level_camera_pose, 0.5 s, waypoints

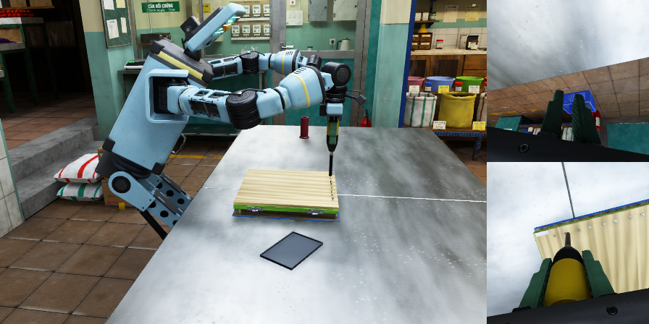R 281 374 1250, 0 100 0, -18 0 -98, 37. L 403 388 1995, 37 85 37, -70 0 72, 13. Base. Camera 563, -1 34 94, 100 3 0
R570594563500600500482500402037 L601597749537585537430500572013 B500500500

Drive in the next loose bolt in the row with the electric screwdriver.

R569594556500600500482500402000
